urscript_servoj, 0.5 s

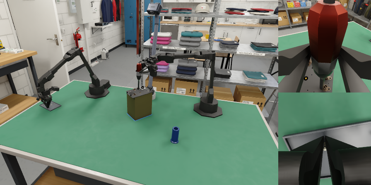R joints -34 22 101 0 58 -10, 402 -701 775, -2 1 -100, -41 -91 0, 2. L joints 87 6 91 -73 55 -93, 245 -20 1081, 81 -50 -31, -52 -86 3, 33. Camera 1341 318 1507, -85 -26 -45, -29 96 0
servoj([-0.5909, 0.3837, 1.7689, -0.0059, 1.0153, -0.1700]) # right
rq_move(248) # right
servoj([1.5192, 0.1069, 1.5837, -1.2734, 0.9603, -1.6173]) # left
rq_move(129) # left

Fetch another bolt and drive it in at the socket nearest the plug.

servoj([-0.5677, 0.3272, 1.7448, 0.0230, 1.1260, -0.1265]) # right
rq_move(255) # right
rq_move(167) # left
